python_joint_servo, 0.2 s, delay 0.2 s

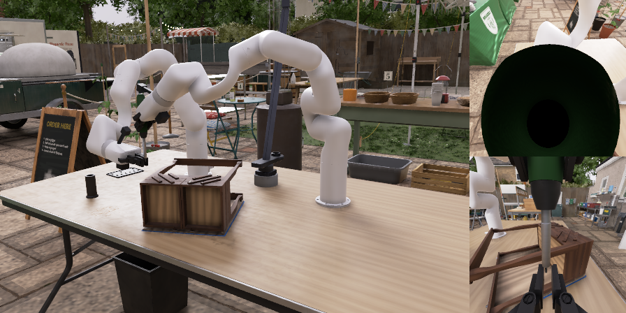R joints -51 25 35 128 63 82 -146, 480 -219 177, 0 99 -13, 100 0 0, 11. L joints 26 18 18 97 50 44 96, 479 -189 313, -7 -76 -64, -100 9 0, 29. Camera 1466 958 544, -77 -59 -23, -60 80 -3
right.servo_j([-0.889, 0.436, 0.614, 2.231, 1.101, 1.433, -2.547])
right.gripper.move(0.011)
left.servo_j([0.460, 0.313, 0.315, 1.687, 0.879, 0.776, 1.683])
left.gripper.move(0.029)

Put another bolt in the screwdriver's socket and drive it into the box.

right.servo_j([-0.898, 0.439, 0.606, 2.223, 1.088, 1.447, -2.544])
right.gripper.move(0.013)
left.servo_j([0.459, 0.306, 0.313, 1.676, 0.874, 0.786, 1.695])
left.gripper.move(0.000)
